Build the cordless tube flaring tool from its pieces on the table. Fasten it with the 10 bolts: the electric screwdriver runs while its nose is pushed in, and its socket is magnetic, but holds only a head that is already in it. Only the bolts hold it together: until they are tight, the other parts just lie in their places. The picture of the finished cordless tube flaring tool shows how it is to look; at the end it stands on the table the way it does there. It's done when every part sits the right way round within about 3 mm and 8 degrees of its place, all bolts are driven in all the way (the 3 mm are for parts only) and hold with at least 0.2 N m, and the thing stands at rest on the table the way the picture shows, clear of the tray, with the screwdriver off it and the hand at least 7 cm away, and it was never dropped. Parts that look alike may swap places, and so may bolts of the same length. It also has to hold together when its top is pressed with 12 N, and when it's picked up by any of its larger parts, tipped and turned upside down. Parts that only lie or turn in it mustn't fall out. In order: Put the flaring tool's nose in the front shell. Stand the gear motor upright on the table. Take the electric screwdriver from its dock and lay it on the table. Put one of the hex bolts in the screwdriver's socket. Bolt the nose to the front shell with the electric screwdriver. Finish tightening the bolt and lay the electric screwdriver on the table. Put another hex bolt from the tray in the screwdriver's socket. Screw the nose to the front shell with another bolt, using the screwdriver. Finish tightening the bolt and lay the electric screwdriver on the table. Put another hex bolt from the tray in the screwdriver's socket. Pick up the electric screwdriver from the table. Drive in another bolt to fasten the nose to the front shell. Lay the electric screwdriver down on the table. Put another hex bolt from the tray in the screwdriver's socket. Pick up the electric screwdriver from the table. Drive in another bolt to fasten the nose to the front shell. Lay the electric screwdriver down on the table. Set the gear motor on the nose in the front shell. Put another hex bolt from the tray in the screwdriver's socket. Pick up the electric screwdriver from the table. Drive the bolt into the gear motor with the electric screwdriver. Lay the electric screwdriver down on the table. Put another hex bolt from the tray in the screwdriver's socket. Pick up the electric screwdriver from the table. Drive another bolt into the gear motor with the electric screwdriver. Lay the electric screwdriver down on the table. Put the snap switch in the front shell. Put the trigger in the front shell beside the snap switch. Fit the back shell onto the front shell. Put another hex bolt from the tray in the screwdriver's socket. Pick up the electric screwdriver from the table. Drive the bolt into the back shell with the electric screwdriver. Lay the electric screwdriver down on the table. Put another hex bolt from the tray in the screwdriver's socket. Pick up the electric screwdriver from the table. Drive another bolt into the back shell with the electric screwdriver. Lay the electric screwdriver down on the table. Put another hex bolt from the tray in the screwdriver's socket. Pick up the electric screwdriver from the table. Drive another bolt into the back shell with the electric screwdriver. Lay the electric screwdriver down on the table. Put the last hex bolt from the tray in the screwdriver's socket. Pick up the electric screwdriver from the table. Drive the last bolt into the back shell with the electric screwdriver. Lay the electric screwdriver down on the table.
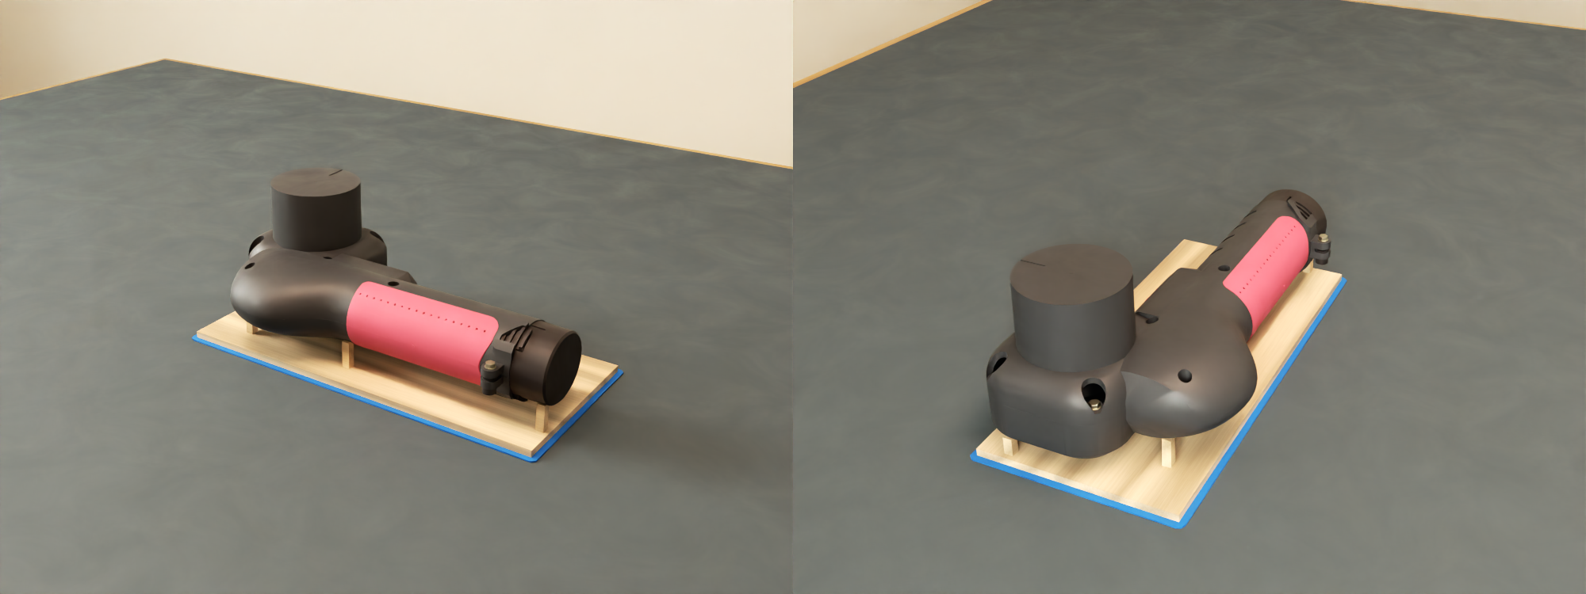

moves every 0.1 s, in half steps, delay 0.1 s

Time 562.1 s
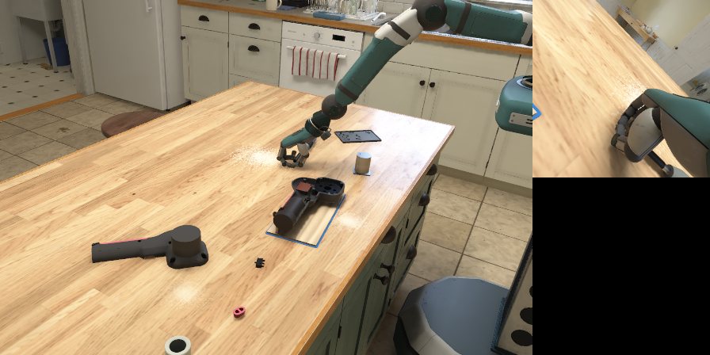C528 R528662573500600493403502524000t518539606i519552608m507544567e610540565

R500482500
R500486500
hold
hold
hold
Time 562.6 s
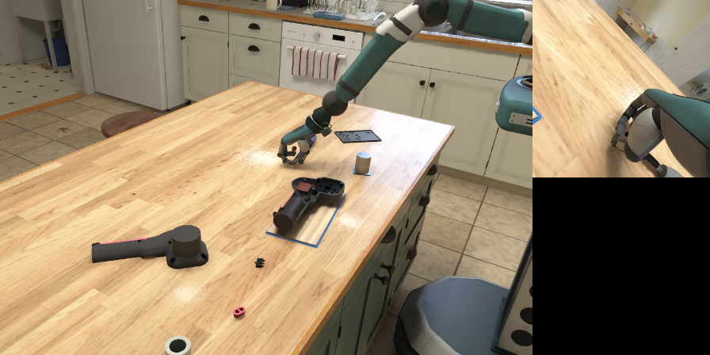C528 R528660573500600493403502524000t518540606i519552608m507545565e611537565

hold
hold
Ri501497498
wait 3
R500498500
R502482500
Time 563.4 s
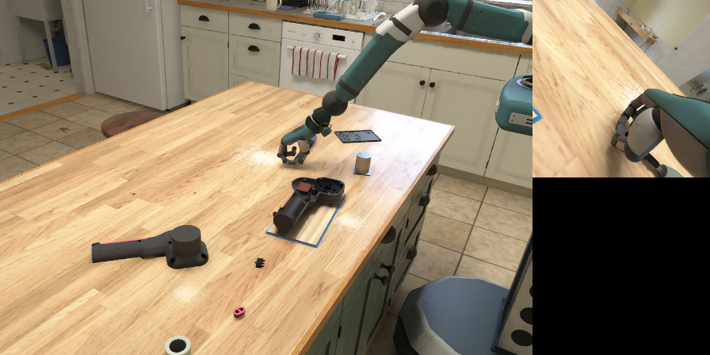C528 R528660573500600493403502524000t518540606i520552608m507545565e611538565

R506462505
R520450524500504500500
R536454549500508500500
R550466569502512500500t500502499
R558478575502512502500
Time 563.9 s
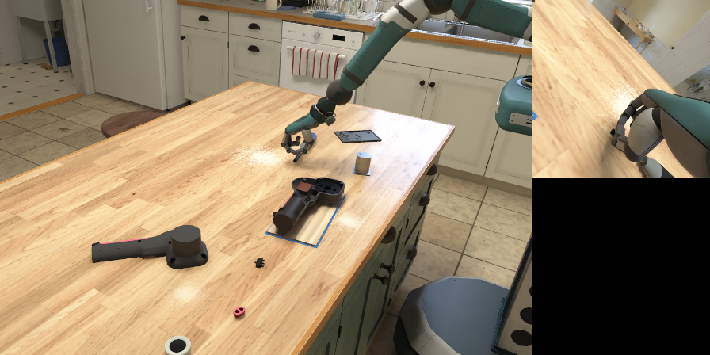C528 R532651577500600493404502527000t518540606i520552608m507545565e614528567

R554488571502512500500
R545494560502510500500
R534496547502508500500
R525498534502506500500
R514498519
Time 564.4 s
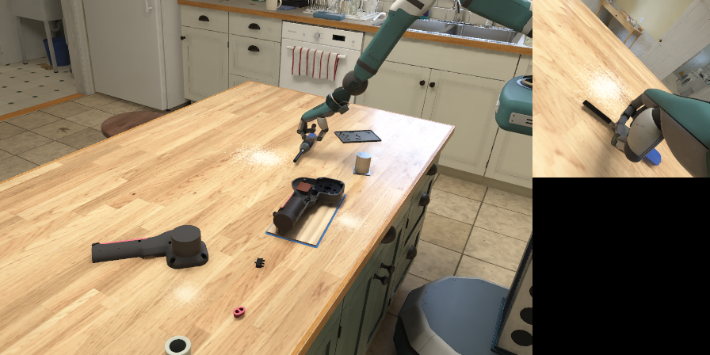C528 R544648593498600495407500536000t518540606i520552608m507545565e619521575

R507500509
hold
hold
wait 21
Rt501502499
hold
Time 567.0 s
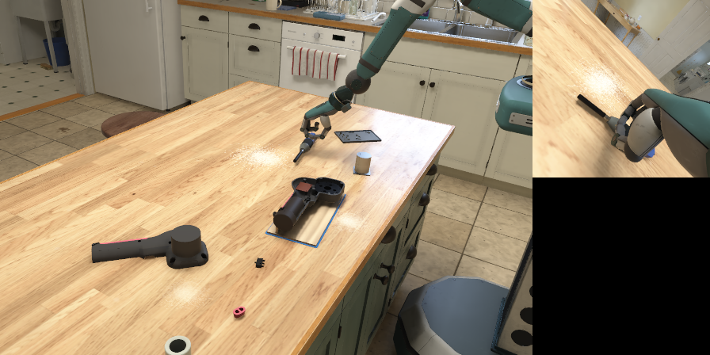C528 R546647596498600495407500537000t518540606i520552608m507545565e619520577

hold
hold
hold
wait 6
R500496500t500503499i500496497
R498478496500500502500i500495497m500500499
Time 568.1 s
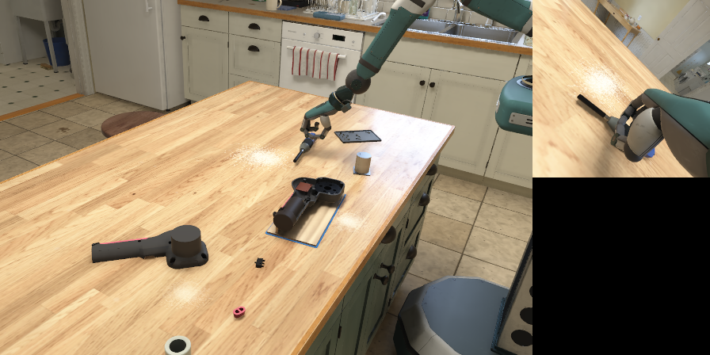C528 R546647596498600495407500537000t518539606i520552608m507545565e619520577

R495460486499500506500t501504499i501495497m500500498
R484462456502496520500
R471480425503492534500
R460494408502490542500t500504498
R460502406498490542500
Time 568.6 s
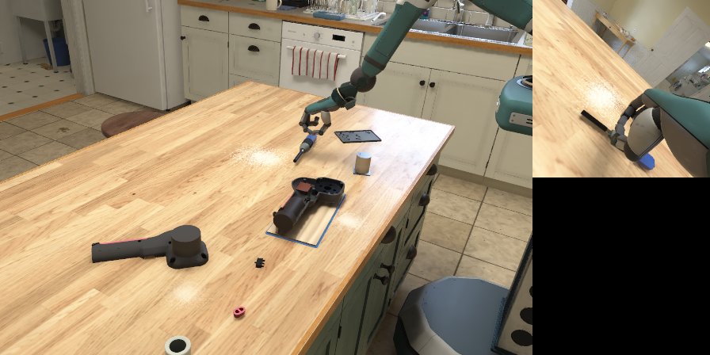C528 R541641585481598496407484534000t519540607i520552608m507545563e619517570

R463520414496492540500
R466542427497492534500
R470570453498494522500
R478588482
R482574504498502504500
